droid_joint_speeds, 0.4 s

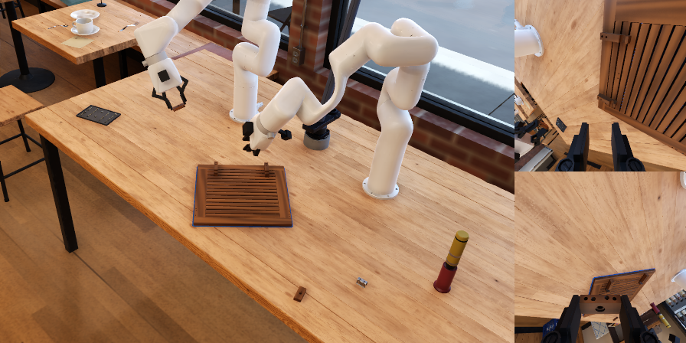R joints -4 -12 -22 141 26 70 88, 384 -373 174, -4 55 -84, -80 48 35, 44. L joints 47 -3 -17 133 48 50 -38, 403 10 194, -15 -59 -80, 54 63 -56, 26. Camera 1456 942 1137, -61 -52 -60, -68 73 6

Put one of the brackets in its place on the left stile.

[0.28, 0.12, 0.21, -0.04, 0.46, 0.03, -0.13, 0.60, -0.16, 0.19, -0.13, -0.24, 0.37, 0.38, 0.56, 0.71]
